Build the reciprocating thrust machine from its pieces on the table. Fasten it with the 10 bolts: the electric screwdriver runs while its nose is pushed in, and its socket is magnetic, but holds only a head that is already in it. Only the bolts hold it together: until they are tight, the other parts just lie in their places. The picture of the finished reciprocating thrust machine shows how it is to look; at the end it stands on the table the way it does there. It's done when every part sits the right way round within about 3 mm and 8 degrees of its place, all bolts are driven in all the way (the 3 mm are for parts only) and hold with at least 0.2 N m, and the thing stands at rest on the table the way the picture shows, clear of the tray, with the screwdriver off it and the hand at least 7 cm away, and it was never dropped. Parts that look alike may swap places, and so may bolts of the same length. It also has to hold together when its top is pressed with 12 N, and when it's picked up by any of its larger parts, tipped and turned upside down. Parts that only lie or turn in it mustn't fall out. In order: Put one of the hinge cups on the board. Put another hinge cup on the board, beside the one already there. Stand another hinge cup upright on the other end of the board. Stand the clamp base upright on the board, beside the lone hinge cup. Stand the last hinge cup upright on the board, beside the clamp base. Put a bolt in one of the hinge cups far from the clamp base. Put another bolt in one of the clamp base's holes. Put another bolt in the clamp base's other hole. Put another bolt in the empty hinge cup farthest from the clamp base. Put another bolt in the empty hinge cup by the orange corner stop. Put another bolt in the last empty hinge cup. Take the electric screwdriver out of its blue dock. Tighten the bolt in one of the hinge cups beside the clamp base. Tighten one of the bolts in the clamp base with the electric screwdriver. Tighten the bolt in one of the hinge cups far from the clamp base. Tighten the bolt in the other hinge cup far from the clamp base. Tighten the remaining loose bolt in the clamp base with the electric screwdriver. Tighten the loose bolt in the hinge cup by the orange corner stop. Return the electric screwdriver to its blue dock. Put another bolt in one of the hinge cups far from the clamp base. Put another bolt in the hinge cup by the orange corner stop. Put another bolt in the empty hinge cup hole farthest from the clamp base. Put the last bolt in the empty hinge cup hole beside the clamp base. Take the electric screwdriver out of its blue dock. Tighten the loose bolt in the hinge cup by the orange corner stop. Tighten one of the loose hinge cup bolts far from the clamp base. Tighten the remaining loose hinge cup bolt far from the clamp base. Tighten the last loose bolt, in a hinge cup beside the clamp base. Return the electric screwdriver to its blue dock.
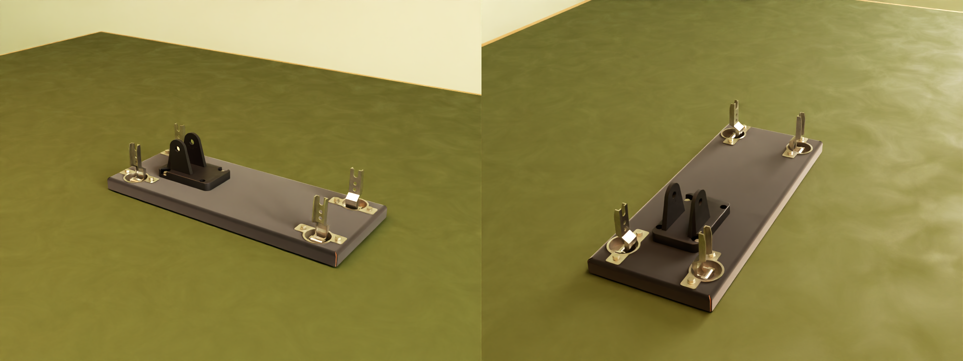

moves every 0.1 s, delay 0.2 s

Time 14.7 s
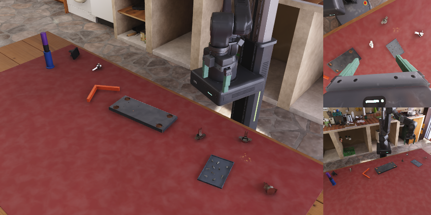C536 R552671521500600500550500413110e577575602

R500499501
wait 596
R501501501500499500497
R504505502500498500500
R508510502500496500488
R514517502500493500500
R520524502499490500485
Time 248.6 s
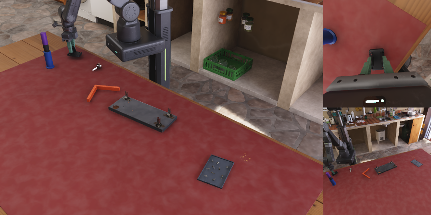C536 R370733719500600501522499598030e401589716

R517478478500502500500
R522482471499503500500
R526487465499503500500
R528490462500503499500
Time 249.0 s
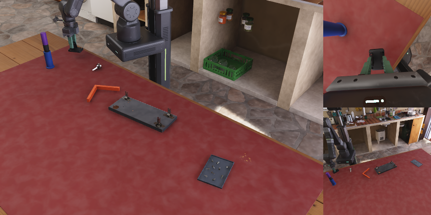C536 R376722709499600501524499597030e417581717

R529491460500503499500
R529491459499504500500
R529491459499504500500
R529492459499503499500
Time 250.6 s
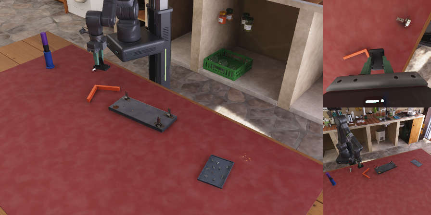C536 R427713637499600501543500590030e449584693

R528502460499503499500
R528502460500503500500
R529503460500503500500
R529504460499503499500
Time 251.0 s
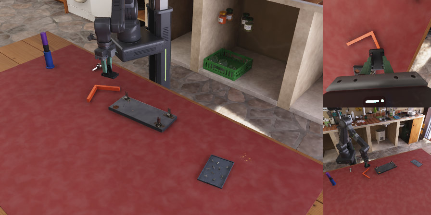C536 R438714621500600501547499588030e453589685

R528505460499504499500
R528505461499504500500
R528506462499503500500
R527507464499503500500
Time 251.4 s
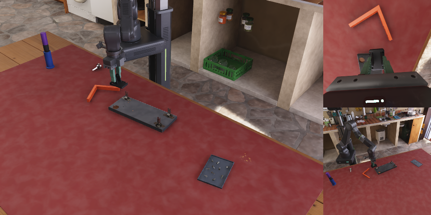C536 R450716602500600501552499585030e459597674

R522510469
R518513476500502499500
R512516484
R507519491499501500500
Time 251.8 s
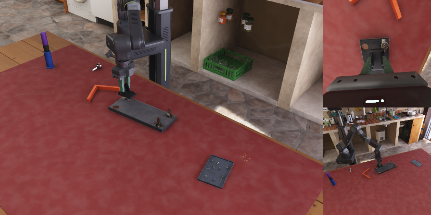C536 R462721586500600501556499583030e466610662

R503519496
R501516500
R500511501
R500507502
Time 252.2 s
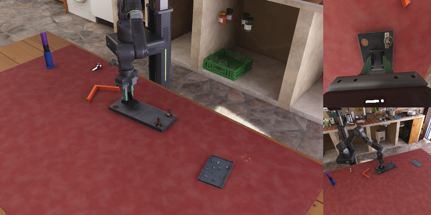C536 R464729583500600500557500582030e468615658

R500504501
hold
hold
hold
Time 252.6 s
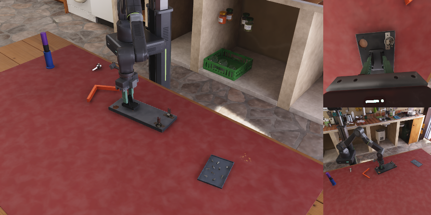C536 R464732583500600500556500583030e468616657

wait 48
R499501502
R498503502
R499503502
R500502502
R500502501
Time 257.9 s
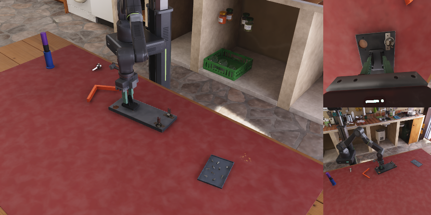C536 R464733583500600500556500583030e468617657

hold
R500501501
R500501501
hold
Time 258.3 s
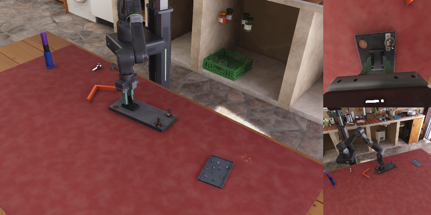C536 R464734584500600500556500583030e468617656

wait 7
R499502501500500500516
hold
hold
hold
hold
hold
R500497501
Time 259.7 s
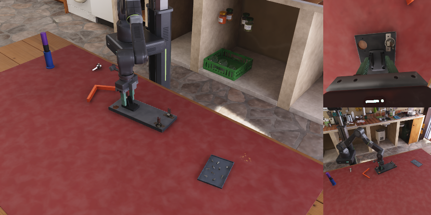C536 R463735584500600500556500583046e468618656

R500493501
R500488501
R500480501
R500476501
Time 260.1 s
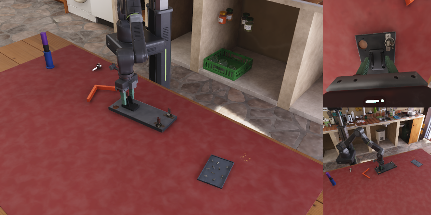C536 R463732584500600500556500583046e468616657

R500480501
R500486501
R500493500
hold
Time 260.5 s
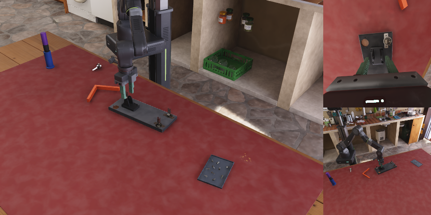C536 R463724584500600500556500583046e467613660

R500499501
hold
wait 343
R498499505500502500500
R496499510500505500500
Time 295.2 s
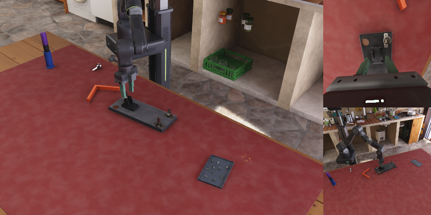C536 R463723584500600500556500583046e467612660

R492498518500510500500
R488497525501514500500
R483497534501518500500
R480497541501522500500
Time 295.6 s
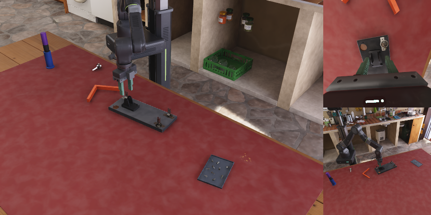C536 R461723589500600500565500576046e466609662

R478496545502524500500
R477496546502525500500
R477496547502525500500
R478496547502525501500
